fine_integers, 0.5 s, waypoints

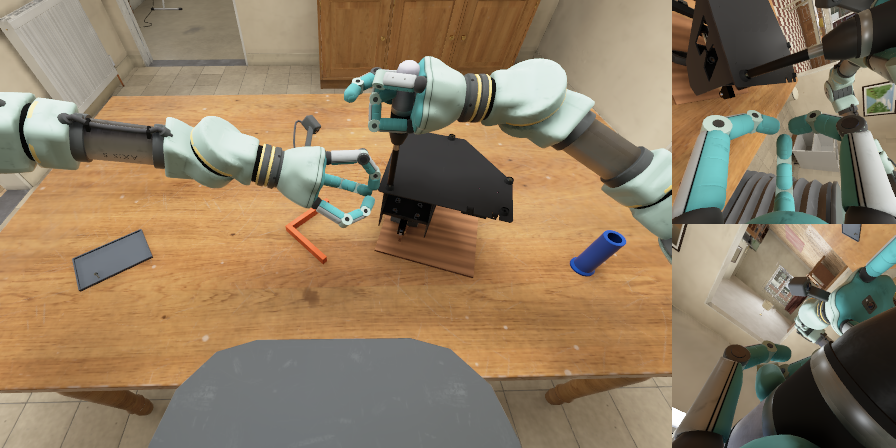R 506 -21 379, 8 100 -1, -98 8 -16, 2, tips 0 0 136, -4 -3 82, 14 -16 80. L 452 -64 247, 0 -94 -34, 15 -33 93, 12, tips 0 14 133, 12 -7 133, -13 -7 133. Base. Camera 103 -1 598, 63 -1 -77, -1 -100 0
50595,-2089,37882,-12337,11455,10241,191,0,34,13587,-448,-288,8247,1381,-1608,7969,45167,-6442,24726,19119,1411,-1009,1246,0,1418,13277,1219,-706,13296,-1265,-693,13263,0,0,0

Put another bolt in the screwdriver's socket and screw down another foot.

50611,-2083,38206,-12342,11453,10221,310,0,40,13588,855,1813,2147,-2121,192,2076,45127,-6447,24745,19121,1408,-1008,1235,0,1376,13290,1226,-717,13291,-1272,-706,13258,-3,-9,3
